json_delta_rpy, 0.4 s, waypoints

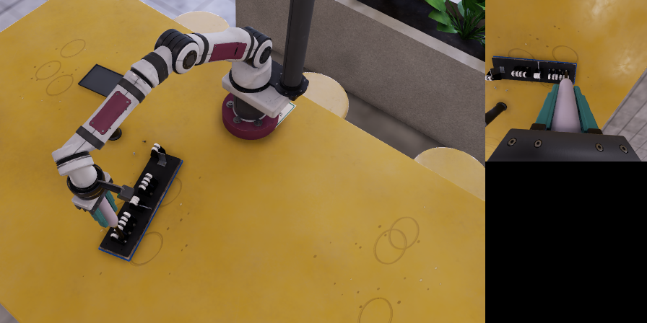R 521 -4 938, -1 0 -100, 96 28 -1, 29. Camera 673 495 1875, -41 -32 -85, -62 79 0

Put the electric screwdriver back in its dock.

{"arm": {"position": {"x": -17.0, "y": -57.2, "z": 46.2}, "rotation": {"roll": 0.1, "pitch": -0.1, "yaw": -3.9}, "grip": 0.00}}
